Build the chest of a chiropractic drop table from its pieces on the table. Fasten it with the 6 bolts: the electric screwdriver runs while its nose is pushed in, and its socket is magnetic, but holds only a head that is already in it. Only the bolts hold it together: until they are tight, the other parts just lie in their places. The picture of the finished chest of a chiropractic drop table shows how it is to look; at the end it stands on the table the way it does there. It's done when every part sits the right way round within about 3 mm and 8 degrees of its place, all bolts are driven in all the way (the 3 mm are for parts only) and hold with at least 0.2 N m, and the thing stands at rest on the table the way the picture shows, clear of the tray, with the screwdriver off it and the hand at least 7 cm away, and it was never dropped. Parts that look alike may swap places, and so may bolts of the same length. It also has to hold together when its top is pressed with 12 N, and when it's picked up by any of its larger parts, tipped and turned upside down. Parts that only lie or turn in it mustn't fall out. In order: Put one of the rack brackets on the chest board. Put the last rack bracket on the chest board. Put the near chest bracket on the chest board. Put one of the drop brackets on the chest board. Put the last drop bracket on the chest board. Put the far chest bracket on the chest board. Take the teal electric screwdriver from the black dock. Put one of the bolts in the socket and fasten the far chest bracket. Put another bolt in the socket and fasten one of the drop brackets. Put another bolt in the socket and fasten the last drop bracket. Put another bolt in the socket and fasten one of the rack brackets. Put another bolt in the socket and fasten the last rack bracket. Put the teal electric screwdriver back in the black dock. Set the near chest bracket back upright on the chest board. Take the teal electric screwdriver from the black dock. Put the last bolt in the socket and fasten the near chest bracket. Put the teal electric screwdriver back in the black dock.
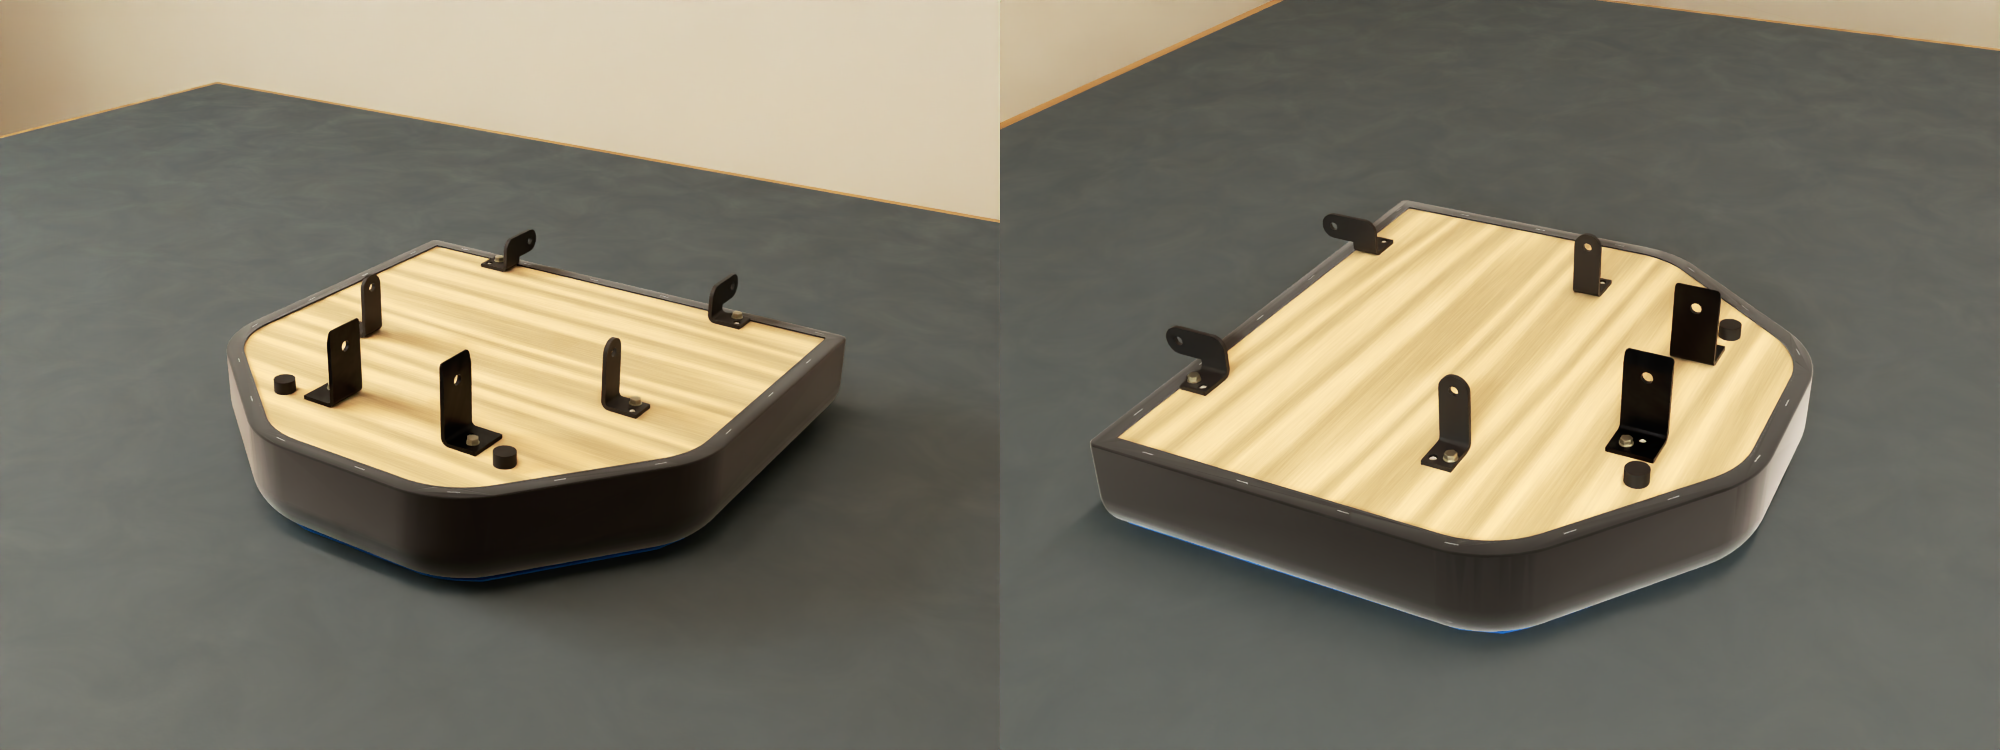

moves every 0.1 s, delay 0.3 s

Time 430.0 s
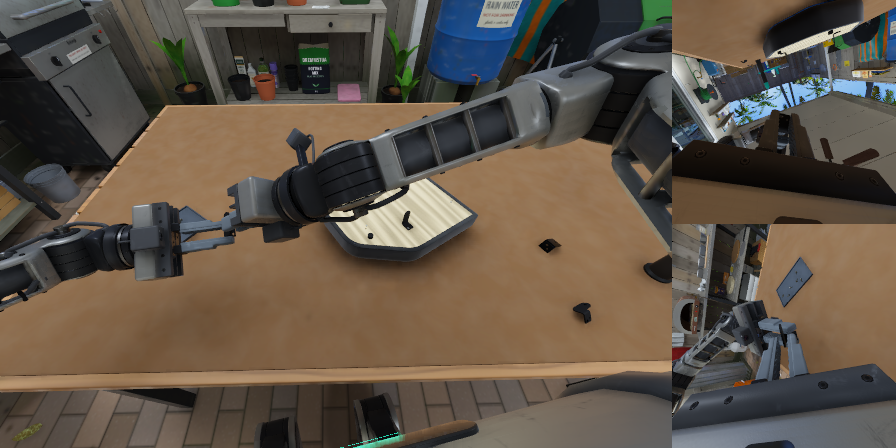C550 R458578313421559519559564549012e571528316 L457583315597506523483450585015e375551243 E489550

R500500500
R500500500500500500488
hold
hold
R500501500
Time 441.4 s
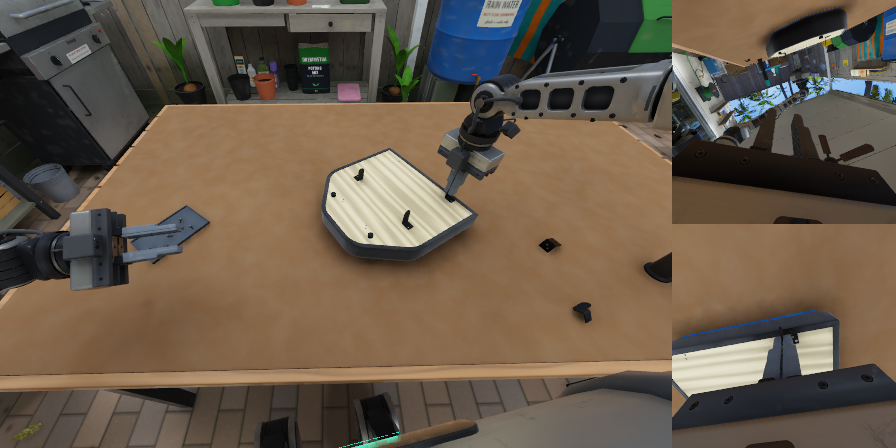C550 R566606362498600501555502417001e598524302 L438582311597505523483450585023e372547235 E489550

R500502500
hold
hold
hold
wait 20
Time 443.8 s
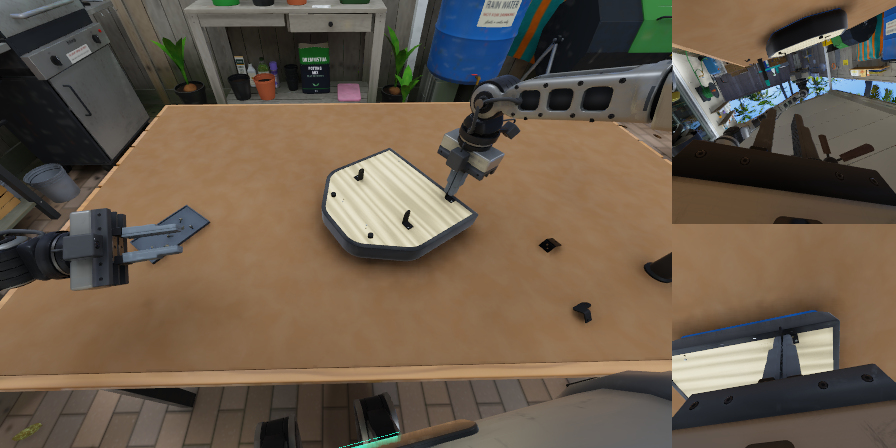C550 R566606362498600501555502417001e598524303 L438582311597505523483450585023e372547235 E489550

hold
R501502500500500500514
R501502500500500500507
hold
R500499500
hold
R499501500
R498504499500500500505
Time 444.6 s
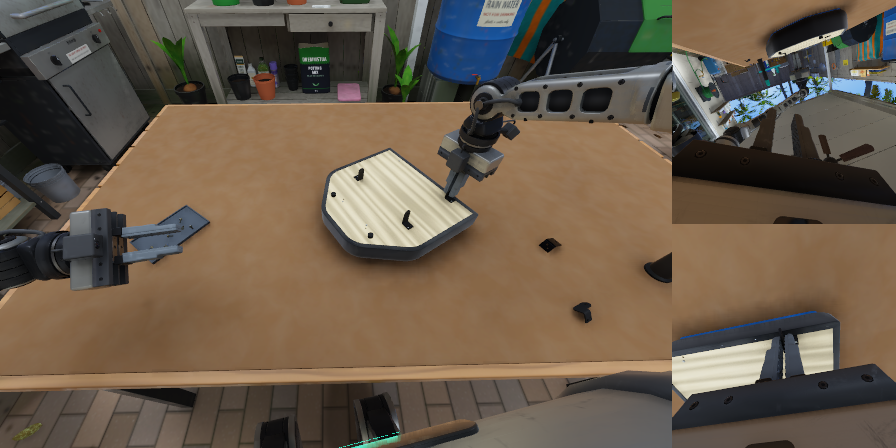C550 R566606362498600501555501417005e598524302 L438582311597505523483450585023e372547235 E489550

R497505498
R497505498500500500509
R498504499
R500503500
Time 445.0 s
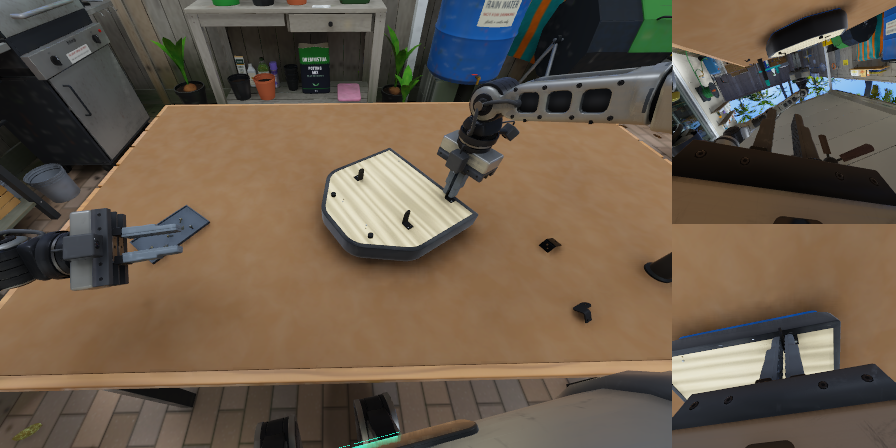C550 R566607362498600501555502417010e598525303 L438582311597505523483450585023e372547235 E489550

R500502500
hold
hold
R500503501
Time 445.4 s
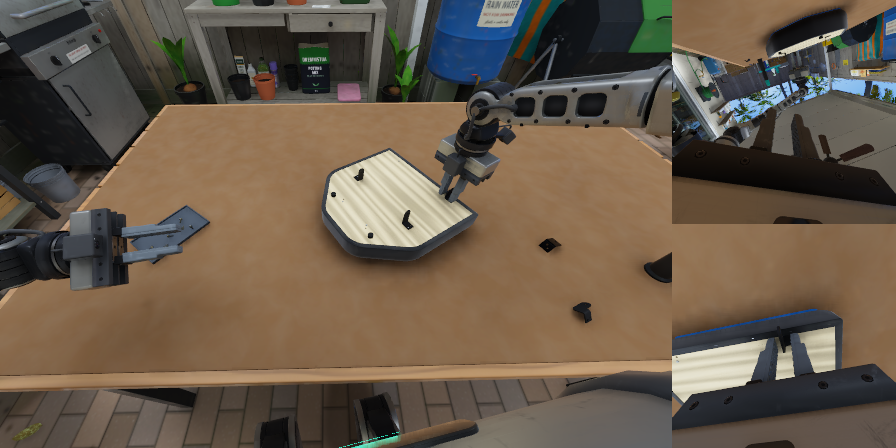C550 R565608362498600501555502417020e598525303 L438582311597505523483450585023e372547235 E489550

hold
hold
hold
hold
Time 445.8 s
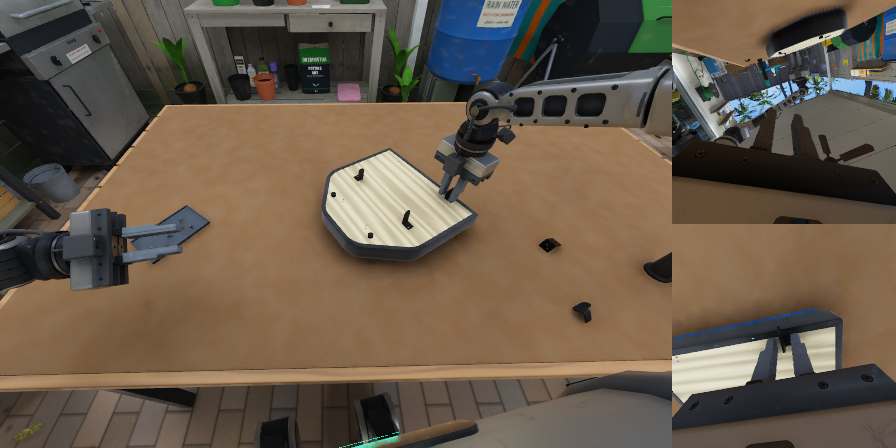C550 R565608362498600501555501417020e598525303 L438582311597505523483450585023e372547235 E489550

hold
hold
hold
hold
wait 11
